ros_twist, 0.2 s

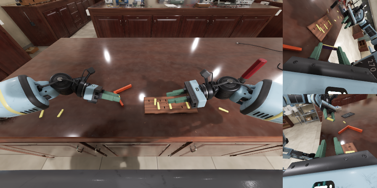R 464 -125 166, 0 96 -29, 100 0 0, 26. L 477 110 151, 0 -92 -40, -76 -26 60, 48. Base. Head 0 50. Camera 207 0 498, 64 0 -77, 0 -100 0

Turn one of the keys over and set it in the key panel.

right_twist: {linear: {x: 0.027, y: 0.115, z: 0.028}, angular: {x: 0.66, y: -0.78, z: 0.13}}
right_gripper: {position: 0.026}
left_twist: {linear: {x: -0.011, y: -0.107, z: 0.068}, angular: {x: -0.72, y: 0.84, z: 0.25}}
left_gripper: {position: 0.044}
cmd_vel: {linear: {x: 0.000, y: 0.000}, angular: {z: 0.00}}
head: {pan: 0.00, tilt: 0.00}
